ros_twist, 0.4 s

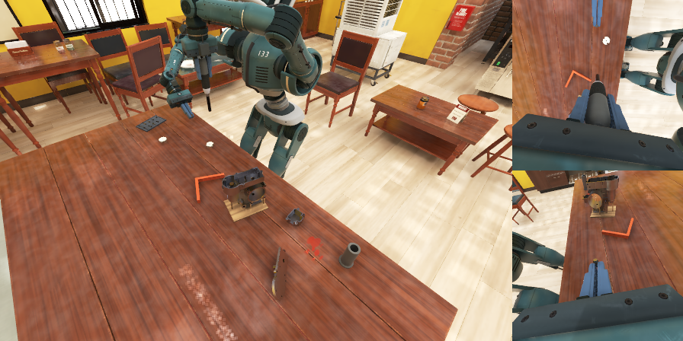R 389 -152 187, 0 81 -59, 100 4 4, 3. L 378 18 429, 0 1 -100, -98 18 0, 30. Base. Camera 806 777 766, -48 -53 -70, -74 67 1

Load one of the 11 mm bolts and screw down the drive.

right_twist: {linear: {x: -0.018, y: 0.223, z: 0.083}, angular: {x: 0.55, y: 0.07, z: -0.05}}
right_gripper: {position: 0.000}
left_twist: {linear: {x: 0.000, y: 0.000, z: 0.000}, angular: {x: 0.00, y: 0.00, z: 0.00}}
left_gripper: {position: 0.000}
cmd_vel: {linear: {x: 0.000, y: 0.000}, angular: {z: 0.000}}
